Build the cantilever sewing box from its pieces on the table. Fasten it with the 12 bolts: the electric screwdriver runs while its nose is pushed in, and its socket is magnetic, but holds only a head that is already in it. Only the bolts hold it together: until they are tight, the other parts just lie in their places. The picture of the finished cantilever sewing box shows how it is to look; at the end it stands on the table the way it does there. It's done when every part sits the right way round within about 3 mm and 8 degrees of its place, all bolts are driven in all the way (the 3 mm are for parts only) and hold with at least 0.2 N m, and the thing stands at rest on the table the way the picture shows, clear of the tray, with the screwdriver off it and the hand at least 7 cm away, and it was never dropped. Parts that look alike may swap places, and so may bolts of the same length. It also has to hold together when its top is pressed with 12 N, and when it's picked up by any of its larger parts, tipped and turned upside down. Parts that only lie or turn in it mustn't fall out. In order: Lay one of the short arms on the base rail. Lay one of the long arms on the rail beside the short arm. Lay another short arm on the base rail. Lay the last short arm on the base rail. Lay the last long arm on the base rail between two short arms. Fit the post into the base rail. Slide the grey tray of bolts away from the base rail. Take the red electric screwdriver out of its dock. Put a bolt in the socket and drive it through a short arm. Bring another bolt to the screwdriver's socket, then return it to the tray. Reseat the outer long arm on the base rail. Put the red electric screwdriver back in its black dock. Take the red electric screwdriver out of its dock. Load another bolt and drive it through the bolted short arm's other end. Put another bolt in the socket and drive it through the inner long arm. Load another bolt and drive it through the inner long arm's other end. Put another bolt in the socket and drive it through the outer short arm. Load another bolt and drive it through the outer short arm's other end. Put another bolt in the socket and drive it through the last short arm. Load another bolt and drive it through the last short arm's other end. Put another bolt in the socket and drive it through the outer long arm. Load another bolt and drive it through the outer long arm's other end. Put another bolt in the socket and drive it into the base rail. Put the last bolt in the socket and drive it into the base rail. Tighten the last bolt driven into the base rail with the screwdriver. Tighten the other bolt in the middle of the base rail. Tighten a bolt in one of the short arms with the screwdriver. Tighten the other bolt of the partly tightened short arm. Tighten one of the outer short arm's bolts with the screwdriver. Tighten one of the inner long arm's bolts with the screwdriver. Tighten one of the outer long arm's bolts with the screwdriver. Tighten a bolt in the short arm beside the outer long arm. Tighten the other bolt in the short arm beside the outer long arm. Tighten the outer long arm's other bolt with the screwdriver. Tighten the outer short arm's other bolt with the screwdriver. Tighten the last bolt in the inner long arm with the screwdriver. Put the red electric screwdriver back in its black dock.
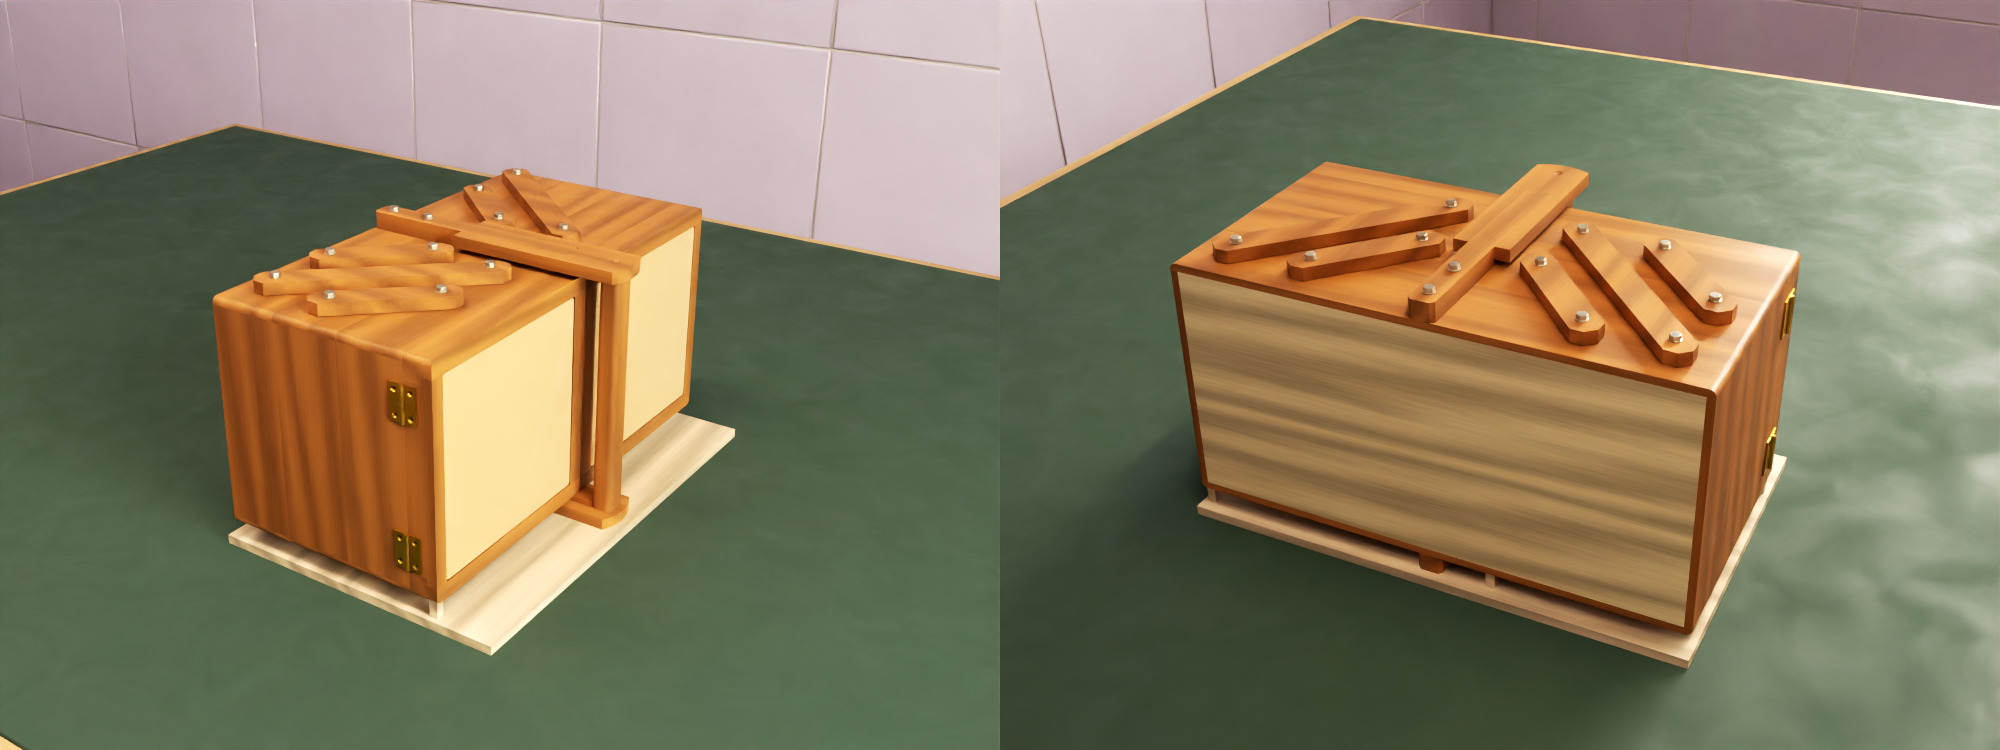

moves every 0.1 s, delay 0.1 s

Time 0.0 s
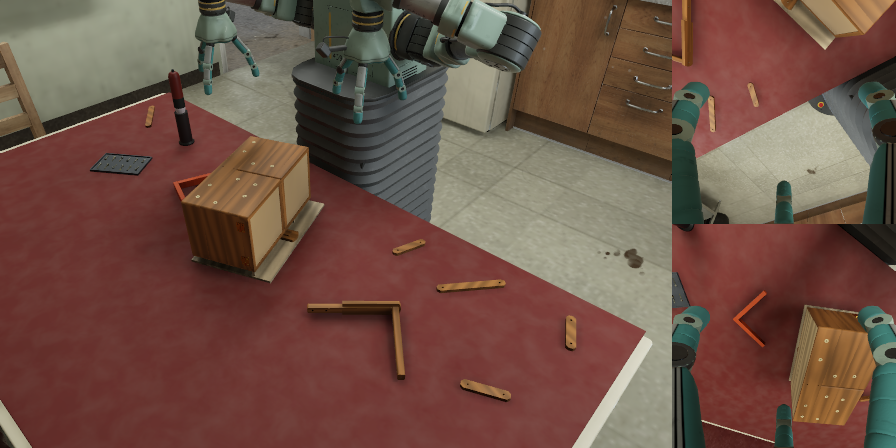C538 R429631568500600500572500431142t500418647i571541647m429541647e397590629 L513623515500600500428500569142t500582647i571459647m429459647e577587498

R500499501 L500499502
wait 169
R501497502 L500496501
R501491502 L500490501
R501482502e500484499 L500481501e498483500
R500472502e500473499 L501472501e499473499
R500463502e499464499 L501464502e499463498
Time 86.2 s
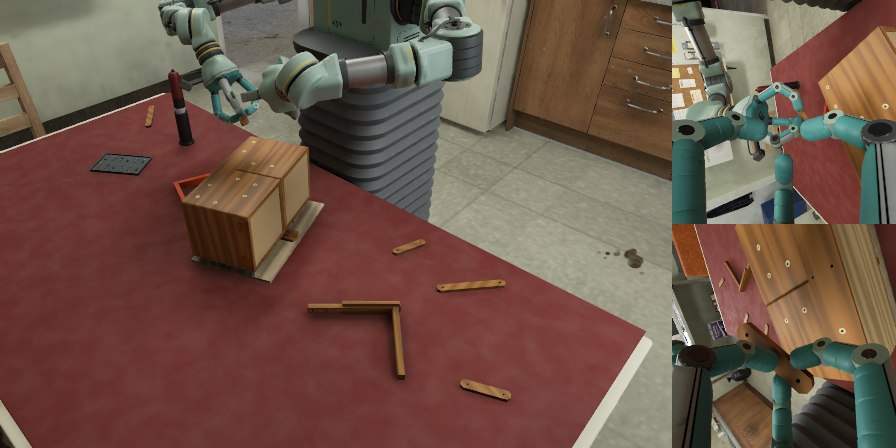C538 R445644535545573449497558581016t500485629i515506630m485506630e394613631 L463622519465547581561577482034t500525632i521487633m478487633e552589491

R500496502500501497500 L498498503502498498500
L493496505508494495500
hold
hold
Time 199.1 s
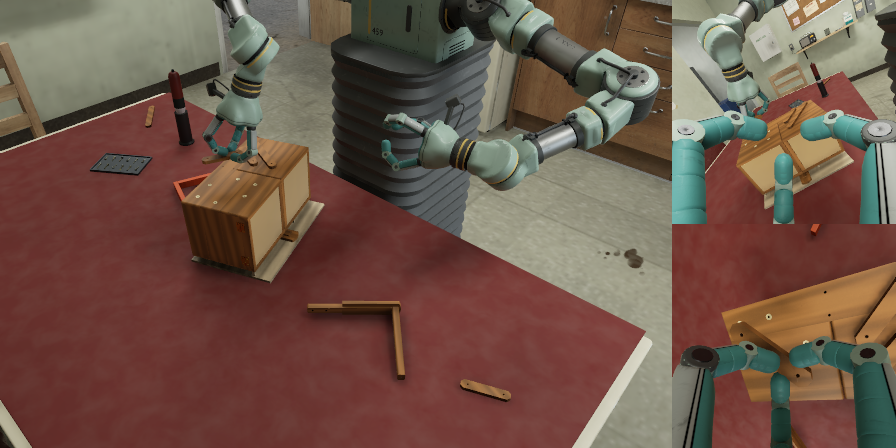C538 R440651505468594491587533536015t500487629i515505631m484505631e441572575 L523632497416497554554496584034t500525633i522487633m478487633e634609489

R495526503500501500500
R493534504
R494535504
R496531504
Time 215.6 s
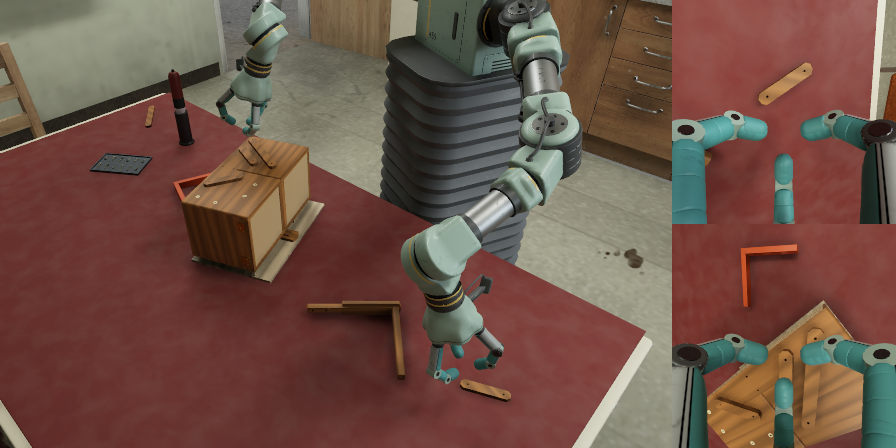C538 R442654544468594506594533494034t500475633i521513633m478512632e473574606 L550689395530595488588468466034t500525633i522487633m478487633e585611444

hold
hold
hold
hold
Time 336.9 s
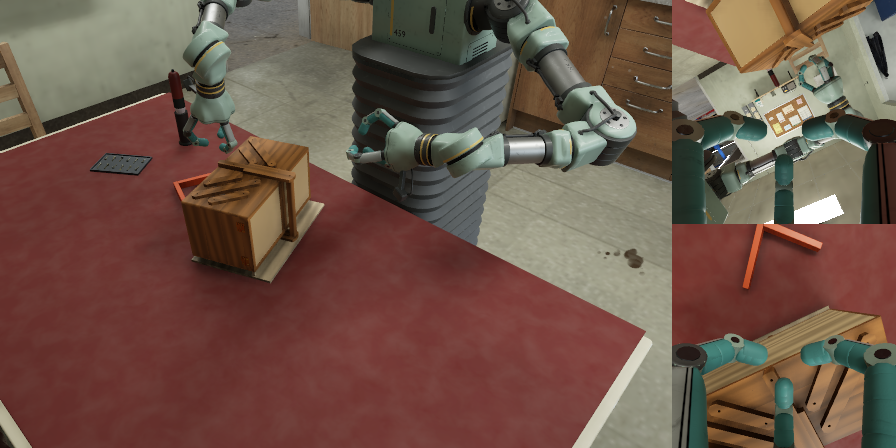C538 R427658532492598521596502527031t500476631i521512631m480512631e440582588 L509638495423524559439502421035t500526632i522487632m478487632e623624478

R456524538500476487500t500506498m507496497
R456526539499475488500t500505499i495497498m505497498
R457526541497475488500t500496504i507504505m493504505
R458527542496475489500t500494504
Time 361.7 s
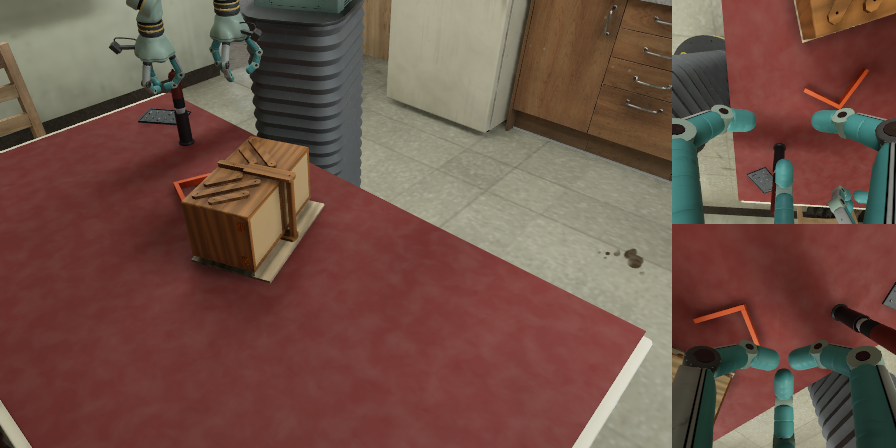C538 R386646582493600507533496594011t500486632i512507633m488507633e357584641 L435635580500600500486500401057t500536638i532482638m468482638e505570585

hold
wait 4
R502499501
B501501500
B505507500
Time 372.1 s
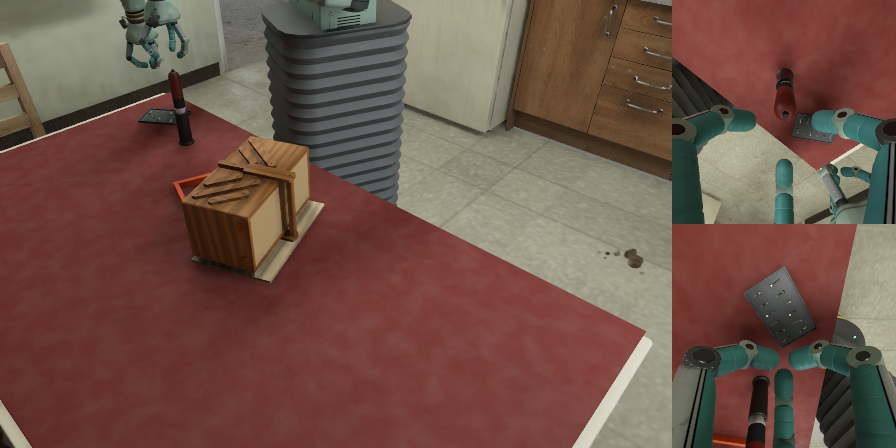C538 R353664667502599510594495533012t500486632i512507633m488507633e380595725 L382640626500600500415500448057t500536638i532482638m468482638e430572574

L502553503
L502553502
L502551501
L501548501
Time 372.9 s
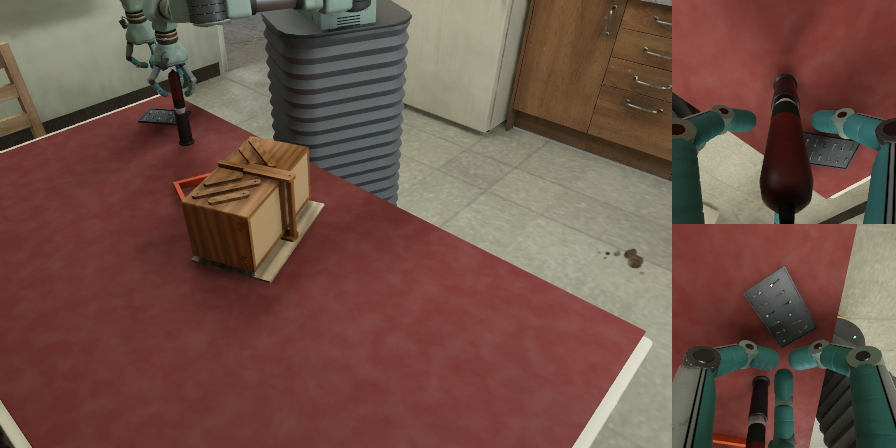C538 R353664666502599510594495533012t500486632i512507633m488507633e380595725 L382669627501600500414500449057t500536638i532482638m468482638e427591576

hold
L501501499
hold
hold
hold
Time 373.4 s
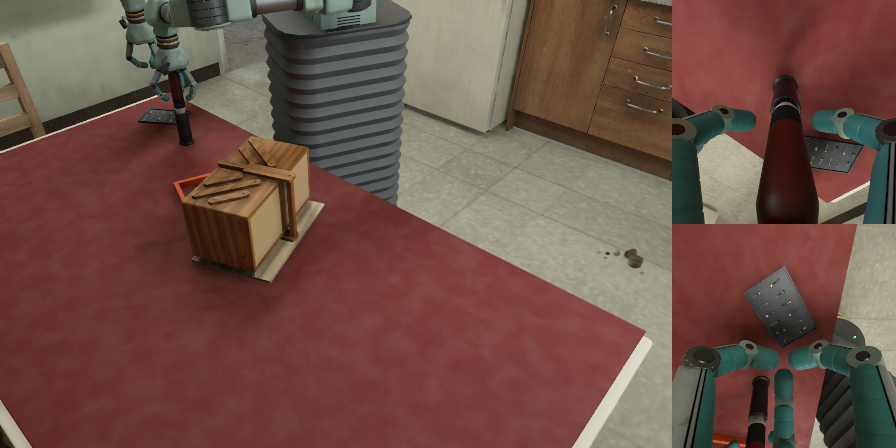C538 R353664667502599510594495533012t500486632i512507633m488507633e380595725 L382671627500600500414500449057t500536638i532482638m468482638e427593576

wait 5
L502500500
L502501500
L502503499
L502503499
L502503499
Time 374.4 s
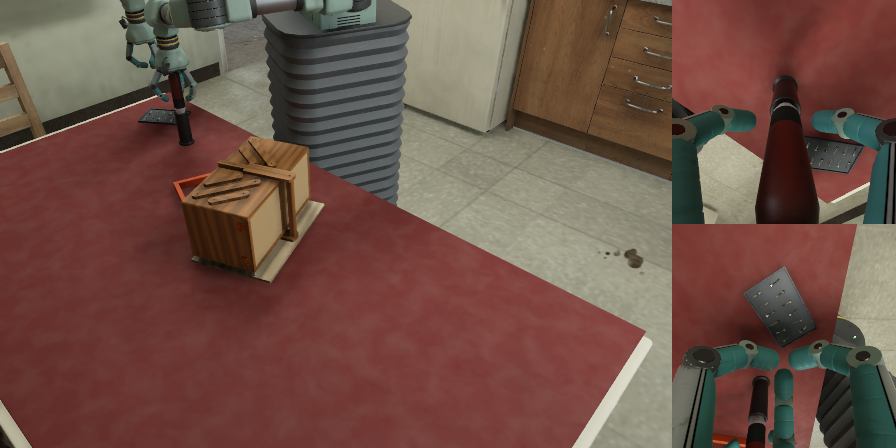C538 R353664667502599510594495533012t500486632i512507633m488507633e380595725 L382672627500600500414500449057t500536638i532482638m468482638e427594576

L502503499
L502503499
L502504499
L502504499
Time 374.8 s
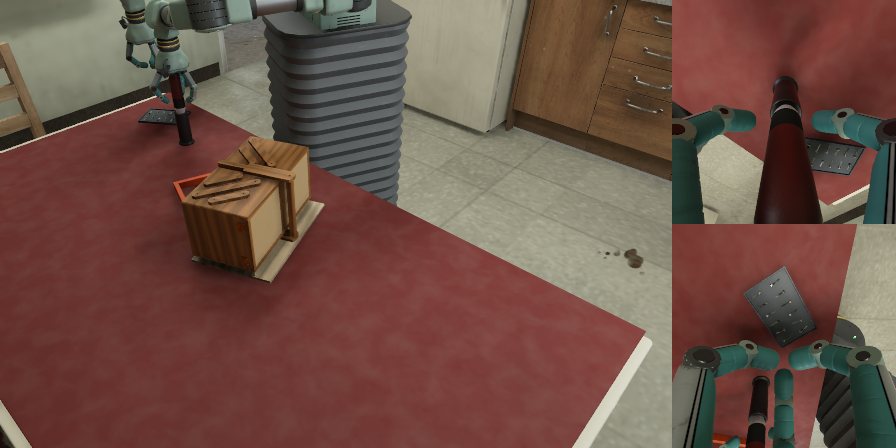C538 R353664667502599510594495533012t500486632i512507633m488507633e380595725 L382673627500600500414500449057t500536638i532482638m468482638e427595576

L502505499
L501499499
hold
hold
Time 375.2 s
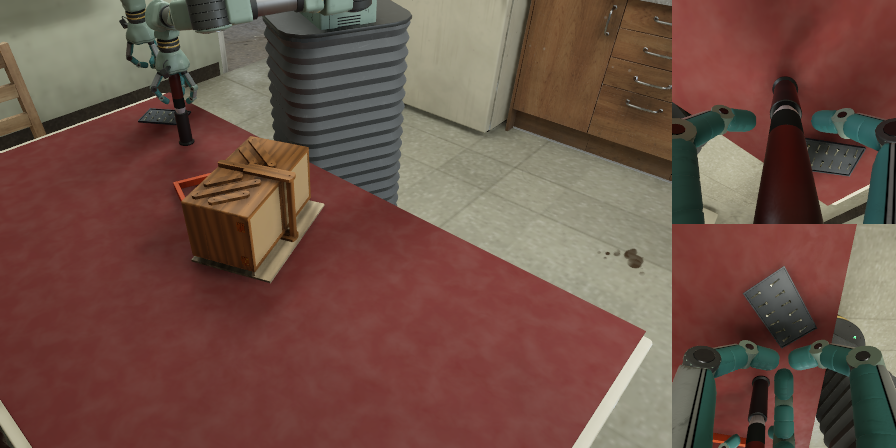C538 R354664667501599510594495533012t500486632i512507633m488507633e380595725 L382673627500600500414500449057t500536638i532482638m468482638e427595576

hold
hold
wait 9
Lt500497497i497502496m503502496
Lt500495498i494503498m506503498
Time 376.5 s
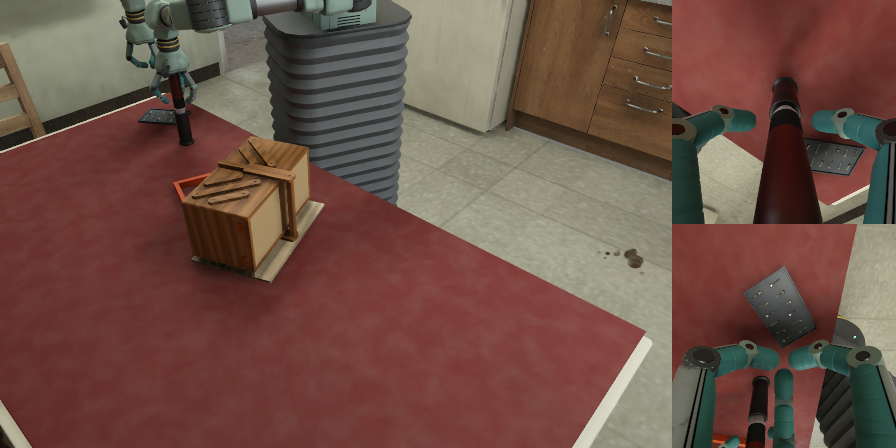C538 R353664667502599510594495533012t500486632i512507633m488507633e380595725 L382673627500600500414500449057t500536638i532482638m468482638e427595576

L502500499t500488495i485508494m515508494
Lt500483492i479512489m522512489
Lt500485492i481511489m519511489
Lt500508501i511494502m490494502
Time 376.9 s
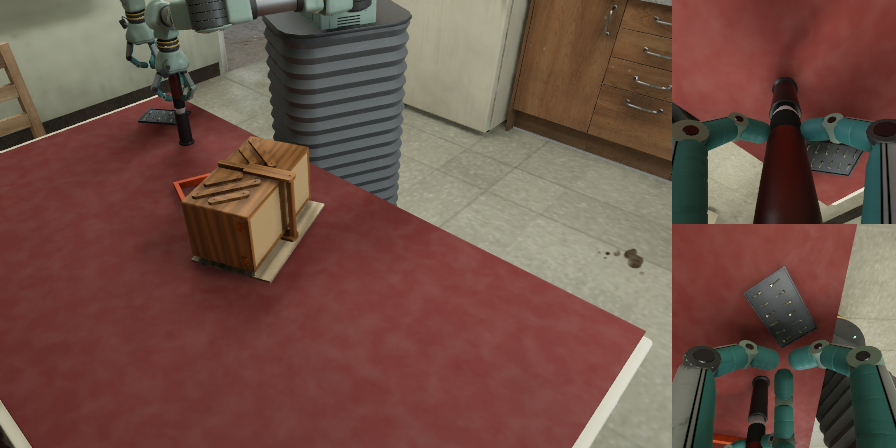C538 R353664667502599510594495533012t500486632i512507633m488507633e380595725 L382673627500600500414500449028t500524633i518489632m482490631e427595576

Lt500511502i514492503m486492503
Lt500512502i515491503m485491503
Lt500505501i506496501m493496501
Lt500499500i500501500m499500500
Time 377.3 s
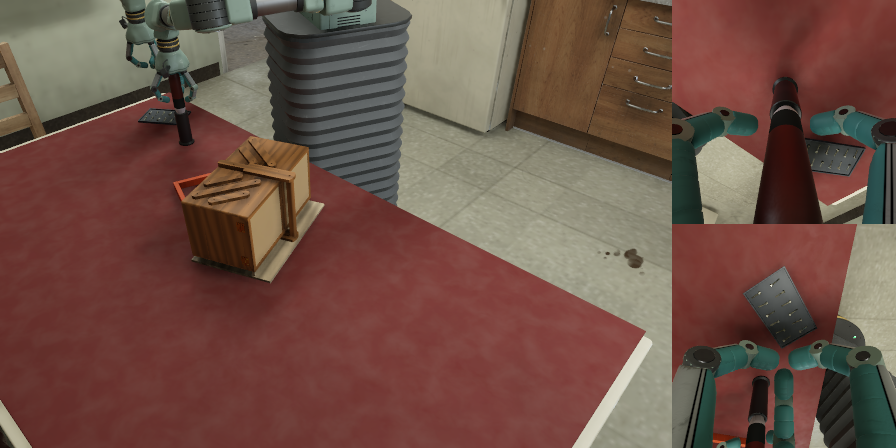C538 R353664667502599510594495533012t500486632i512507633m488507633e380595725 L382673627500600500414500449056t500536635i531482634m469482634e427595576

Lt500492498i493504498m506504498
hold
Lm505503499
Lt500500499i496502500m504502500
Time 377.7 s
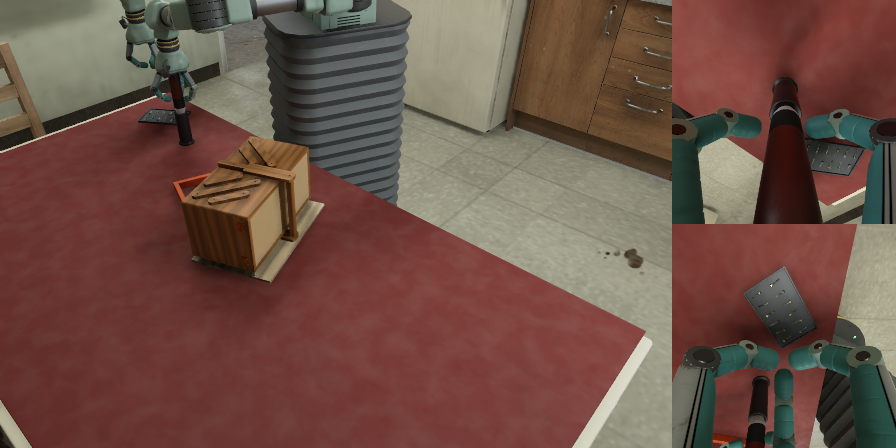C538 R353664667502599510594495533012t500486632i512507633m488507633e380595725 L382673627500600500414500449043t500529633i526485633m474485633e427595576

hold
Lt500503501i498501500m502501500
Lt500499499i495503497m506503497
Lt500491496i488507493m512507493
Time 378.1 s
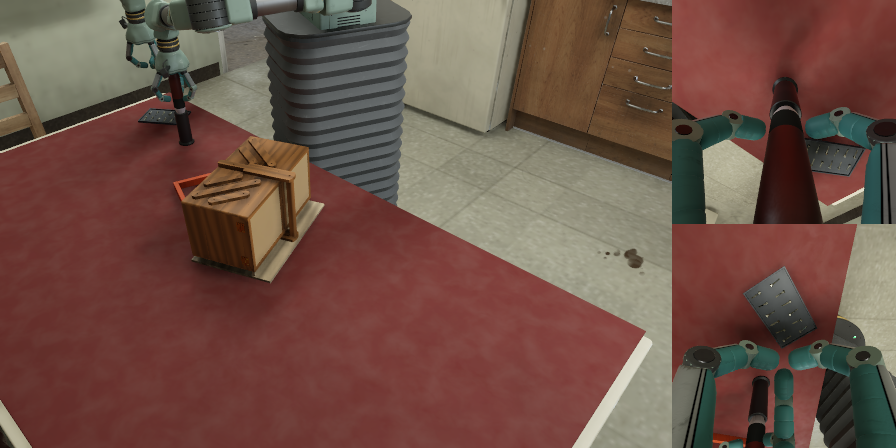C538 R353664667502599510594495533012t500486632i512507633m488507633e380595725 L382673627500600500414500449039t500530633i523487633m477487633e427595576

Lt500487494i484510490m517509490
L502501500t500485492i481511487m519511487
Lt500487493i481511486m519511486
hold
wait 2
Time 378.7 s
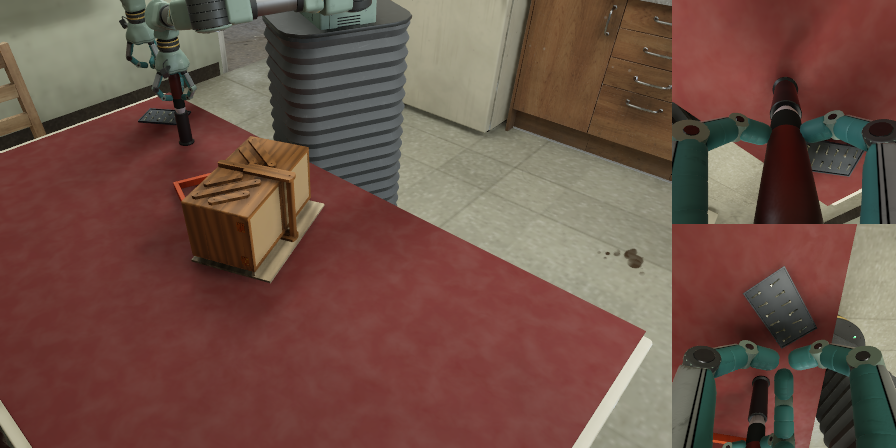C538 R354664667502599510594495533012t500486632i512507633m488507633e380595725 L382673627500600500414500449028t500524631i518489630m482490630e427595576

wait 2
L502498500
L502494500
L502485500
L502474499
L501462499i480511485m519510485
L501452499
L501447500
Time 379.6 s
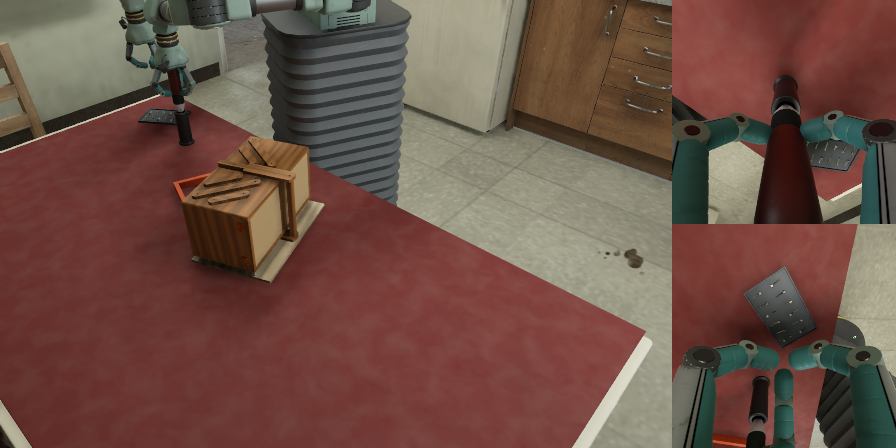C538 R353664666502599510594495533012t500486632i512507633m488507633e380595725 L382668627500600500414500449027t500524631i518490631m483490631e427591575

L501444500
L501447499
L502454499
L502465499
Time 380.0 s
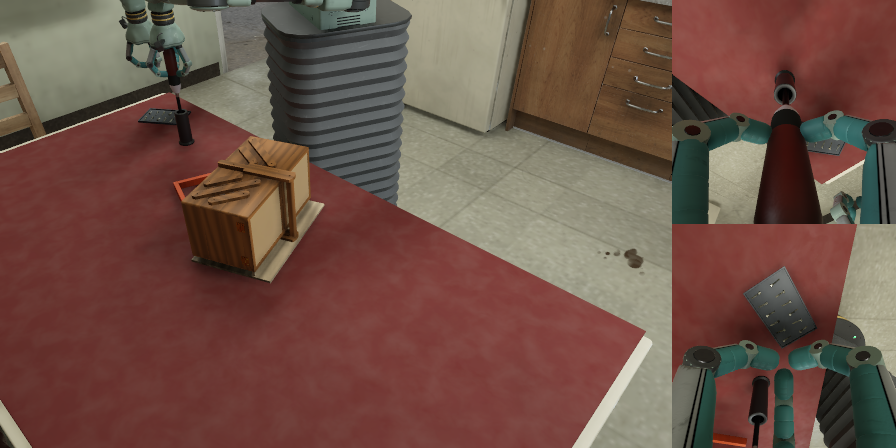C538 R353664667502599510594495533012t500486632i512507633m488507633e380595725 L382653627500600500414500449027t500524631i518490631m483490631e428581575

L502478499
hold
hold
Li480510484
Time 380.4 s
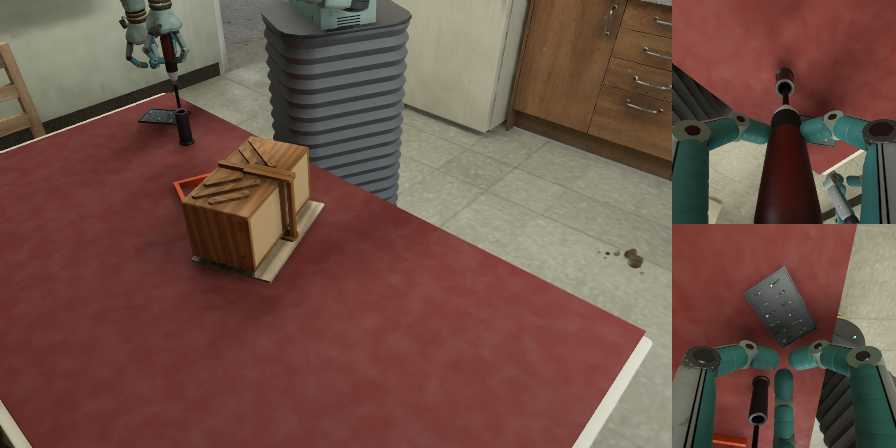C538 R353664667502599510594495533012t500486632i512507633m488507633e380595725 L382645627500600500414500449027t500524631i518490631m483490631e429576575

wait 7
Lm520510485
hold
hold
hold
hold
hold
hold
Lt500487493
hold
hold
hold
hold
hold
Lm520509485
Li479510484
hold
hold
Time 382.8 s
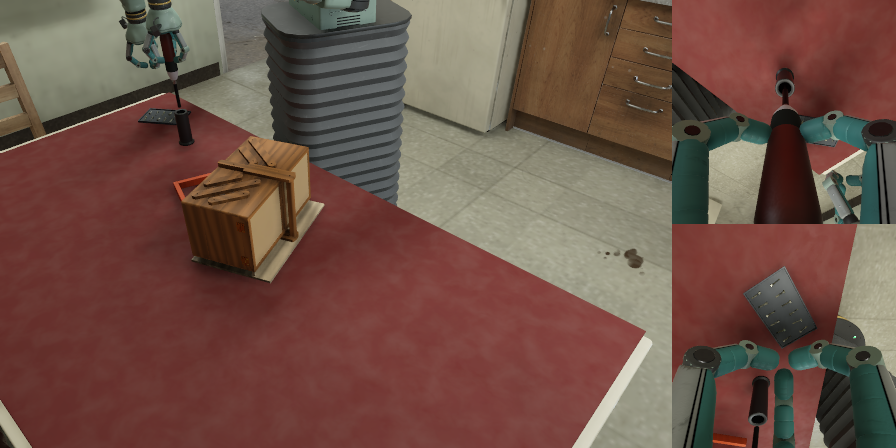C538 R353664667502599510594495533012t500486632i512507633m488507633e380595725 L382645627500600500414500449027t500524631i518489631m483490631e429576575

Lt500488493
hold
hold
hold
hold
hold
Li479510483
Lm520509484
hold
hold
hold
hold
hold
Li479509483
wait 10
Lt500488494
hold
hold
hold
Li478509483
hold
Lm521509484
hold
hold
hold
L503497498
L504495491
L507491481498500501500t500489494
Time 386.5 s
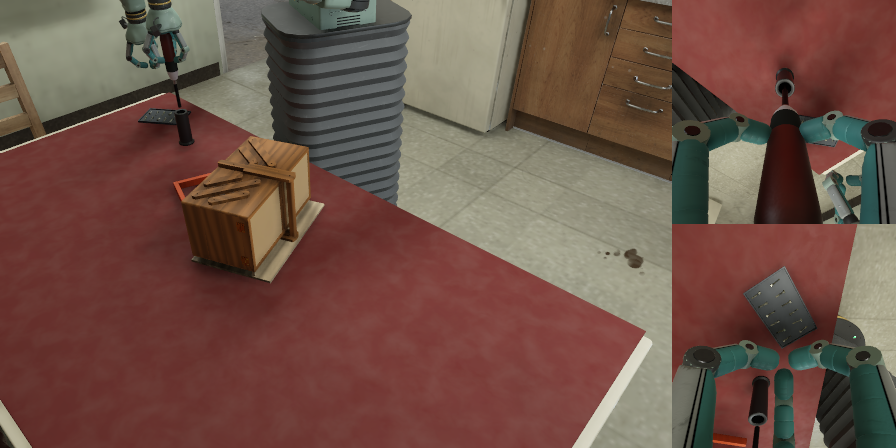C538 R353664667502599510594495533012t500486632i512507633m488507633e380595725 L382645627500600500414500449027t500524631i518489631m483490631e429575574

L511485466496500502500
L515479453495500502500
L518475444494500502500
L520473438494500501500i478509482
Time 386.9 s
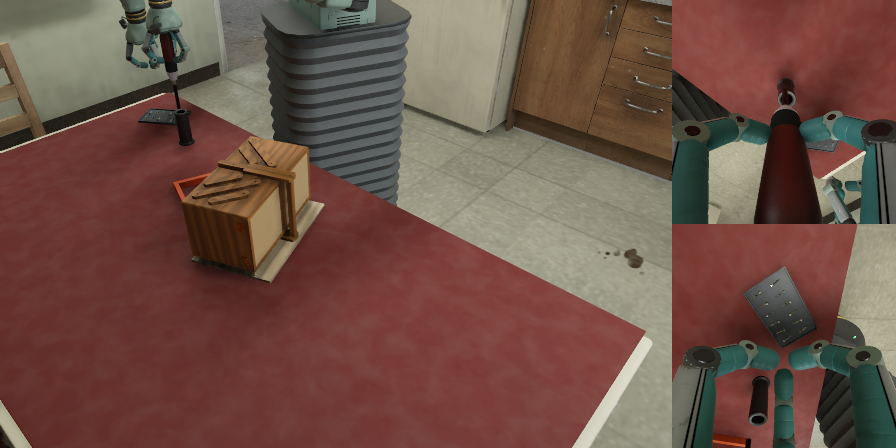C538 R353664667502599510594495533012t500486632i512507633m488507633e380595725 L384642619499600497414498449027t500524631i518489631m483490631e432572569

L522474436493500501500
L524474435494500500500
L525476436494500500500
L528476437495500500500
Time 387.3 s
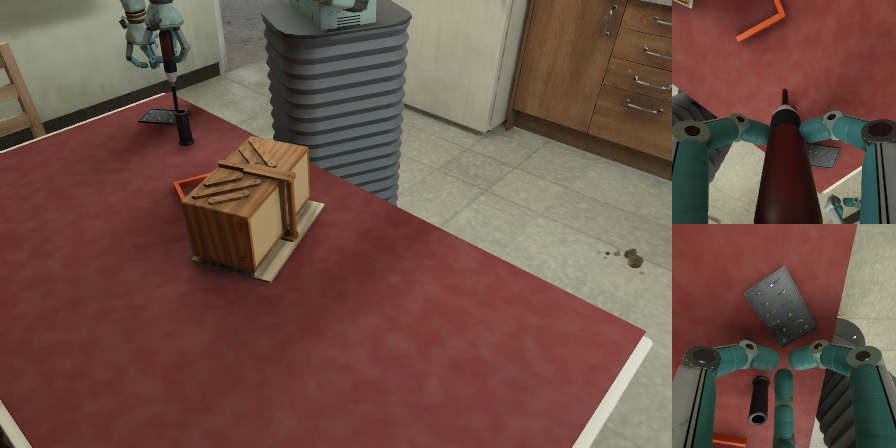C538 R353664666502599510594495533012t500486632i512507633m488507633e380595725 L390635600498600491414493449027t500524631i518489631m483490631e442566558

L530476438495500500500
L532476438496499499500
L534476438
L536476439498499498500
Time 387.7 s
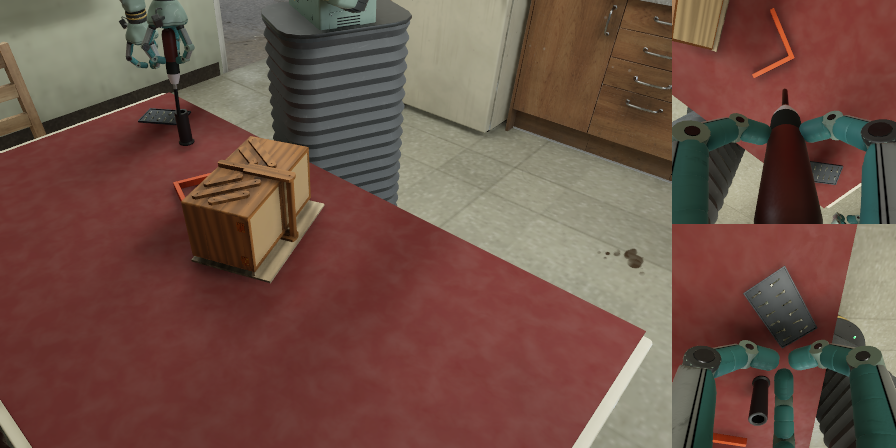C538 R353664666502599510594495533012t500486632i512507633m488507633e380595725 L397628581497599486414491449027t500524631i518489631m483490631e455560547

L536477441
L537477442
L539478443500499499500
L542477443
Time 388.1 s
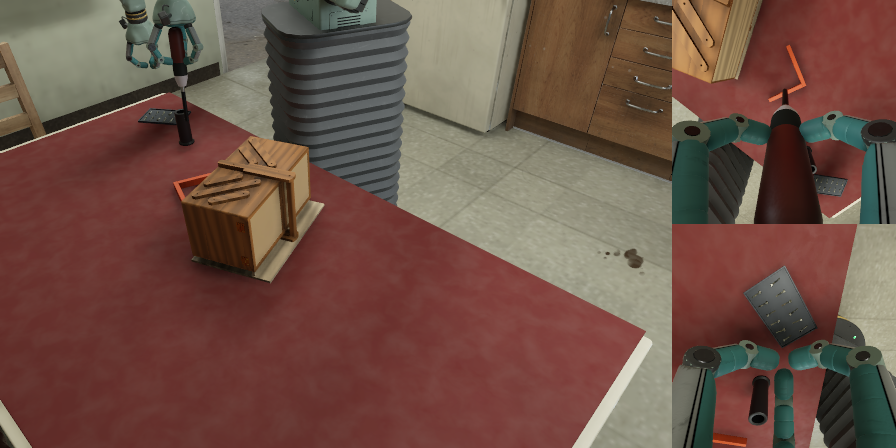C538 R354664666502599510594495533012t500486632i512507633m488507633e380595725 L407622563499599485415491449027t500524631i517489631m483490631e470557538

L545478443501499498500
L547479445502499498500i478510482
L549482446503500499500
L550484448505500499500
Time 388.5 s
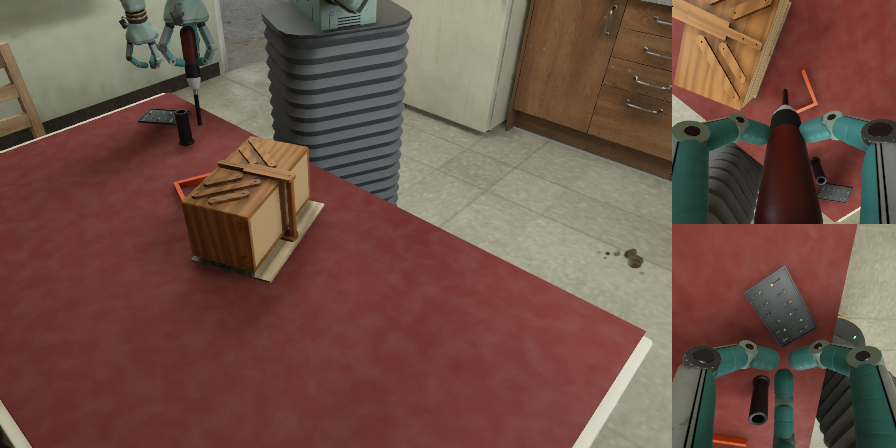C538 R354664666502599510594495533012t500486632i512507633m488507633e380595725 L421615543501599486415493448027t500524631i517489631m483490631e491557530

L551485449506500500500
L551485451506501500500
L551486453507501501500e546517492
L547487458507501501500
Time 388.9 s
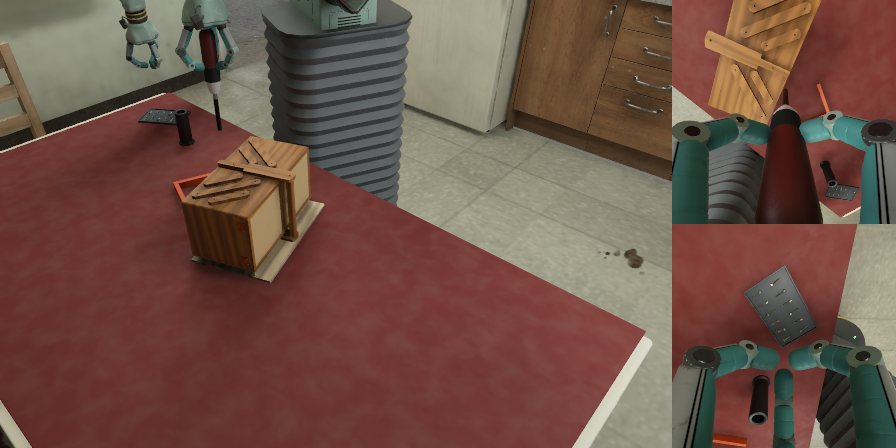C538 R354664666502599510594495533012t500486632i512507633m488507633e380595725 L434612529501600491415496448027t500524631i517489631m483490631e504560527

L539490466506501500500e528518495
L528492476504501500500
L517494487
L508496495501500500500
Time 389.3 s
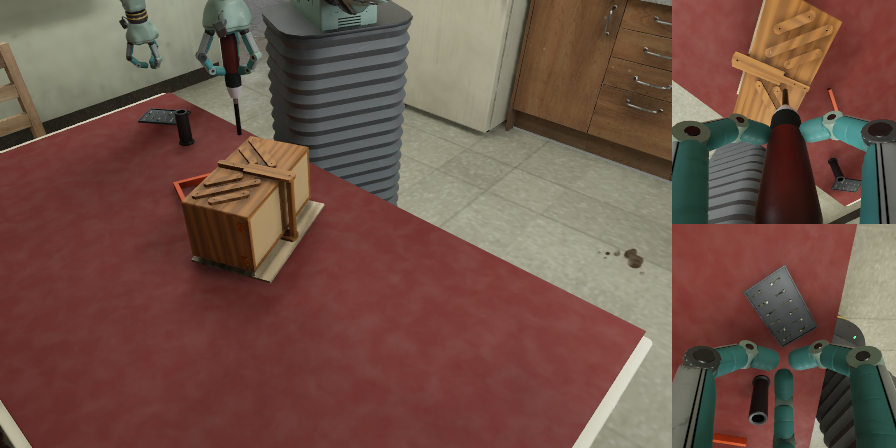C538 R354664666501599510594495533012t500486632i512507633m488507633e380595725 L446609517500600498414499449027t500524631i517489631m483490631e516565525

hold
L502497501
hold
hold
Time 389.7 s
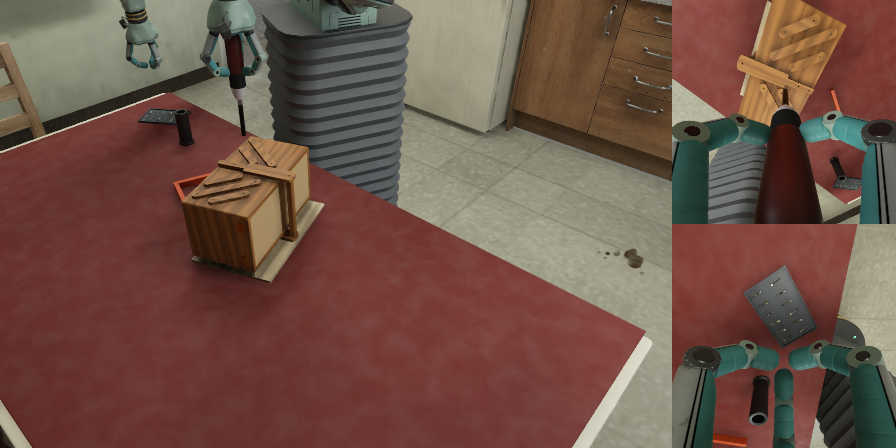C538 R354664666502599510594495533012t500486632i512507633m488507633e380595725 L448609515500600500414499449027t500524631i517489631m483490631e517566525

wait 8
Lt500490495
hold
Lm521508483
hold
hold
hold
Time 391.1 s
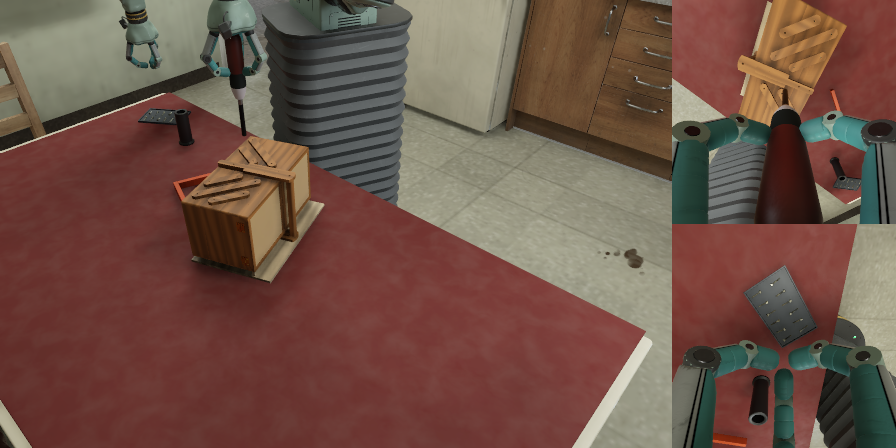C538 R354664666501599510594495533012t500486632i512507633m488507633e380595725 L448609515500600500414499449027t500524632i517489631m483490631e517566525

hold
Li478510481
hold
hold
hold
hold
hold
hold
hold
hold
hold
hold
hold
hold
hold
hold
hold
hold
hold
hold
hold
hold
hold
hold
hold
Lm522508483
hold
hold
hold
hold
hold
hold
hold
hold
hold
hold
hold
hold
hold
hold
hold
hold
hold
hold
hold
hold
hold
hold
hold
hold
Li477510480
hold
hold
hold
hold
hold
hold
hold
hold
hold
hold
hold
Lt500491496
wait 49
Li477510479
hold
hold
hold
hold
hold
hold
hold
hold
hold
hold
hold
hold
hold
hold
hold
hold
hold
hold
R502504502
R505513504500498500500
R508527507500497500500
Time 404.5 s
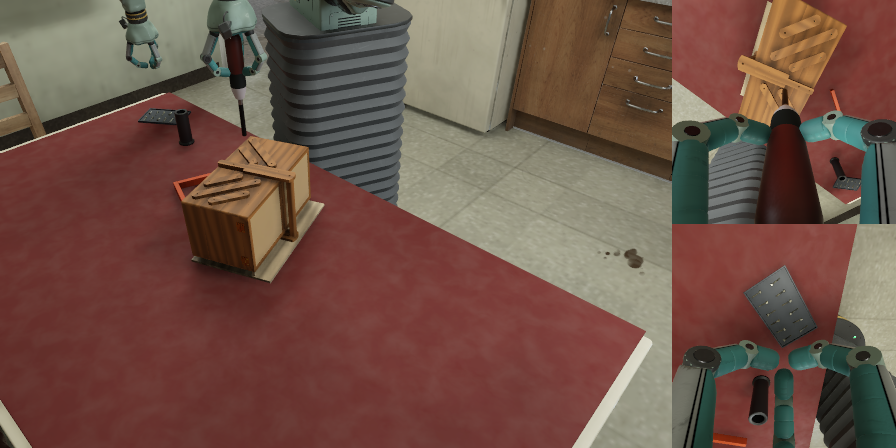C538 R354664666501599510594495533012t500486632i512507633m488507633e380595725 L448609515500600500414499449027t500524632i518489631m483489631e517566525

R511541509500495501500
R514552511500495501500
R516558511500494500500
R516555511500494500500
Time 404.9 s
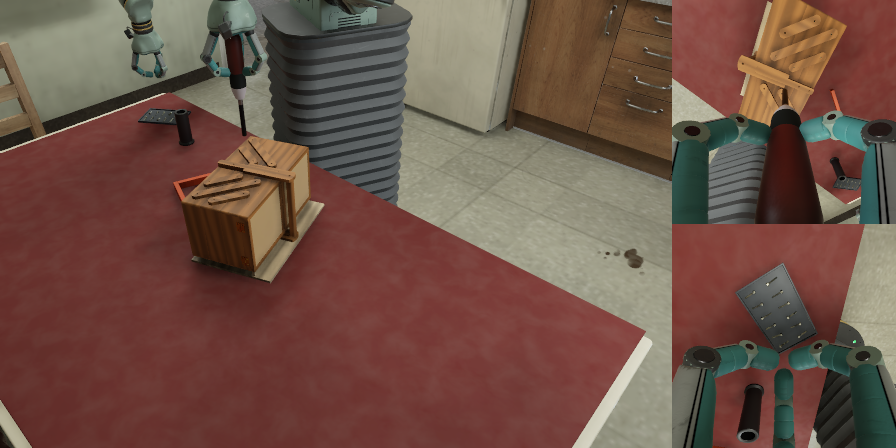C538 R356674668501599511593495537012t500486632i512507633m488507633e381601726 L448609515500600500414499449027t500524632i518489631m483489631e517566525

R514546510499495499500
R510532507499496500500
R506518505
hold
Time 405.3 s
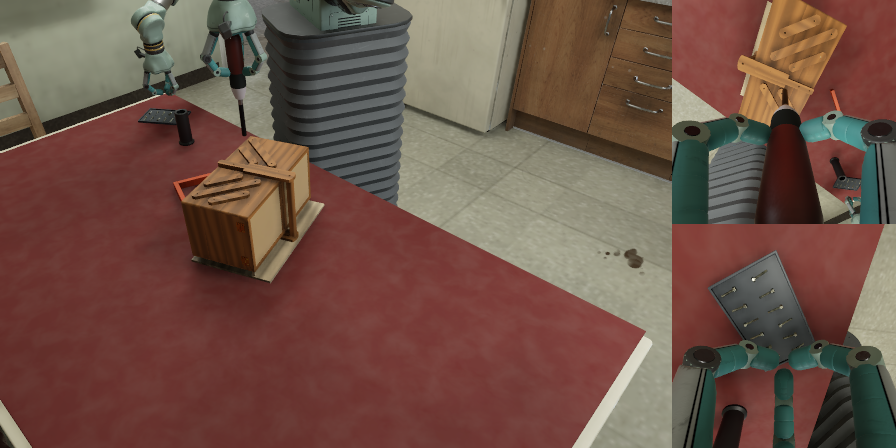C538 R360689670501599511591495542012t500486632i512507633m488507633e382610728 L448609515500600500414499449027t500524632i518489631m483489631e517566525

hold
hold
hold
hold
Lm522507483
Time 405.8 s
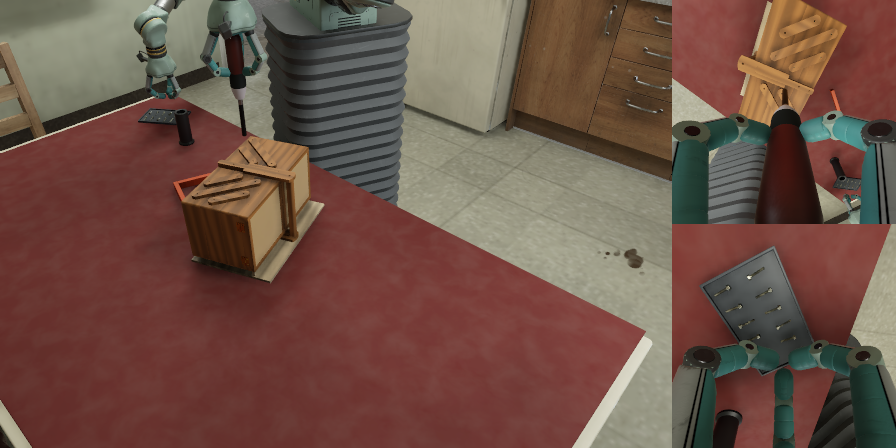C538 R361691671500599510590495543012t500486632i512507633m488507633e383611729 L448609515500600500414499449027t500524632i518489631m483489631e517566525

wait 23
R500502503
R498510508
R497521513500501500500
R495531518
R496536519500502500500
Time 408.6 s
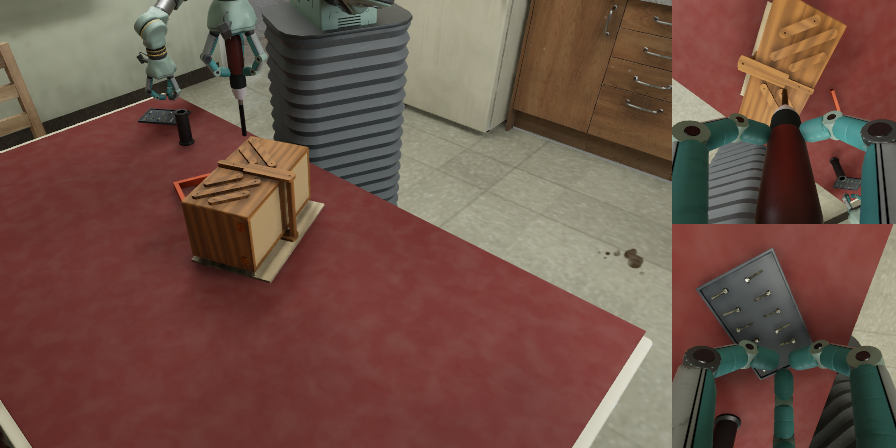C538 R360695673500599511590495542012t500486632i512507633m488507633e383614730 L448609515500600500414499449027t500524632i518489631m483489631e517566525

R497533516 Li476510479
R498528511
R499521506 Lt500492496
R500517503t500501500i499500500m501500500
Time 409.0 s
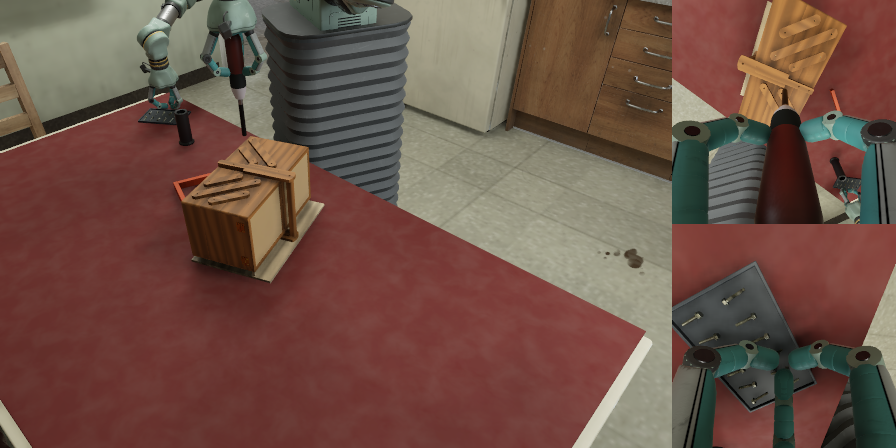C538 R359704677501599511591495541012t500486632i512507633m488507633e385618731 L448609515500600500414499449027t500524632i518489631m483489631e517566525

R501513501
R501510501
hold
hold
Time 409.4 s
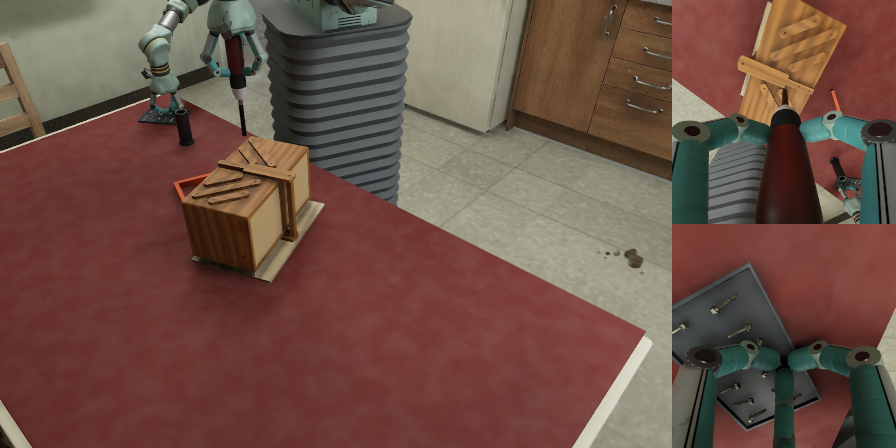C538 R359708677501599511591495541010t500487632i511506631m489507633e386621730 L448609515500600500414499449027t500524632i518489631m483489631e517566525

Ri501500501m501499499
R501504501t500503499i498499500m503498498
Rt500504497i496498497m506496496
Rt500505497i495497497m506496496
